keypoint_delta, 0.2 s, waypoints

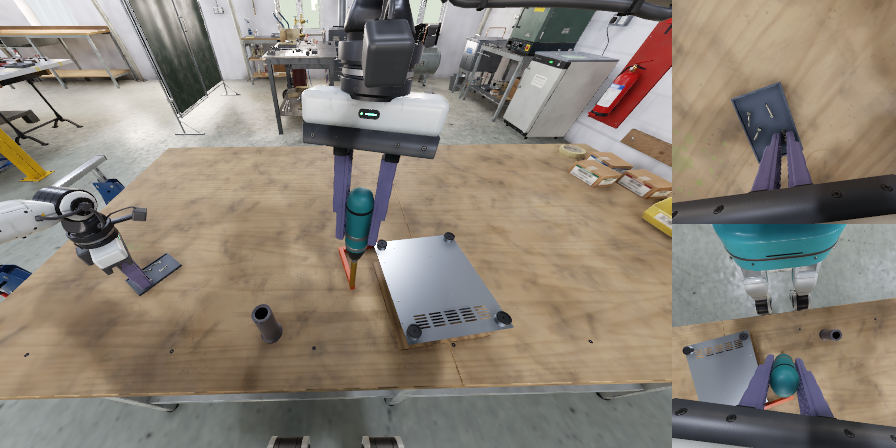R 29 225 211, -4 99 -13, -97 0 26, 33. L -511 527 312, -4 100 -3, 72 1 -70, 9. Base. Head 0 45. Camera 542, 0 71 71, 100 0 0

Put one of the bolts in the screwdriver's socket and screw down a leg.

R550499507469500508532500492 L500501500504499497497499503 B500500500
